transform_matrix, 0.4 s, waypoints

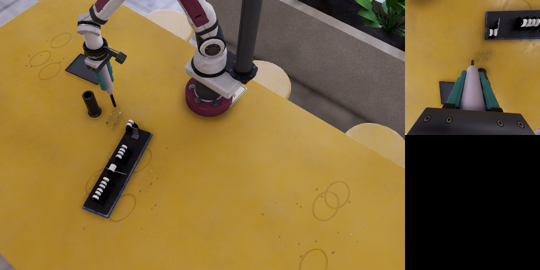R 245 -231 907, 0 -2 -100, 98 18 0, 29. Camera 673 495 1875, -41 -32 -85, -62 79 0
matrix: -0.181 0.984 0.001 0.245 0.983 0.181 -0.019 -0.231 -0.019 -0.003 -1.000 0.907; gripper: 0.029

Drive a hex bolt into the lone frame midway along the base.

matrix: -0.214 0.977 0.000 0.293 0.977 0.214 -0.009 -0.199 -0.009 -0.002 -1.000 0.942; gripper: 0.000
